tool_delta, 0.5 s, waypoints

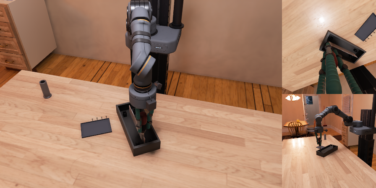R 3 719 655, 0 100 -1, -100 0 0, 32. Base. Camera 886, 0 64 77, 100 1 0

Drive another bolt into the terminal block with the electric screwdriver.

R502500507500501501468 B500500500
